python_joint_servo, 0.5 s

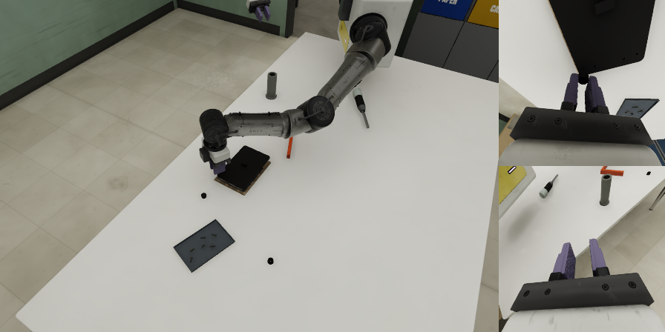R joints 83 58 -84 110 148 -66 -77, 424 -155 187, -38 82 -43, 90 43 0, 27. L joints 60 54 -30 49 53 -102 14, 555 653 63, 1 0 -100, -53 85 0, 15. Torso joints 181. Base. Camera 418 1364 865, 3 -67 -74, -100 -5 0
right.servo_j([1.456, 1.006, -1.474, 1.917, 2.592, -1.158, -1.340])
right.gripper.move(0.027)
left.servo_j([1.041, 0.938, -0.523, 0.856, 0.929, -1.780, 0.240])
left.gripper.move(0.015)
torso.move(0.181)
base.move(0.000, 0.000, 0.000)

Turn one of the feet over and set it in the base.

left.servo_j([1.018, 0.937, -0.519, 0.857, 0.932, -1.761, 0.240])
left.gripper.move(0.000)
